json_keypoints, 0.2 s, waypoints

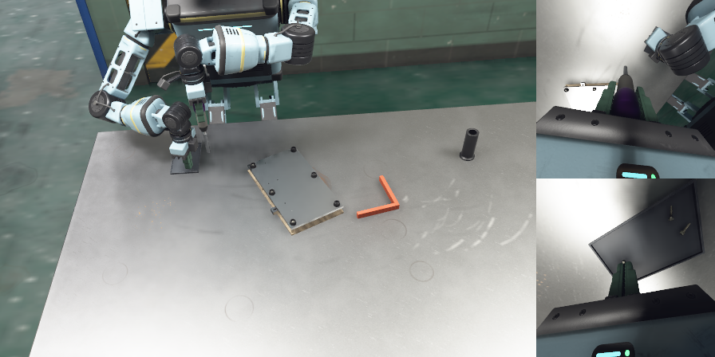R 391 -166 15, 0 0 -100, -96 28 0, 2. L 479 -74 296, 0 0 -100, -99 -17 0, 34. Base. Camera 1749 168 1287, -70 -4 -71, 2 100 -8
{"right": {"points": [390.8, -165.6, 135.0, 401.3, -168.8, 15.0, 380.5, -162.7, 15.0]}, "left": {"points": [478.5, -73.8, 415.6, 452.2, -78.8, 295.5, 505.6, -69.8, 295.7]}, "base": [0.0, 0.0, 0.000]}

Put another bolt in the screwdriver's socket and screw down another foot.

{"right": {"points": [390.5, -165.6, 135.3, 402.6, -169.1, 15.3, 378.7, -162.3, 15.3]}, "left": {"points": [478.7, -73.6, 415.9, 469.2, -75.7, 295.9, 489.2, -72.4, 296.0]}, "base": [0.0, -0.1, 0.000]}
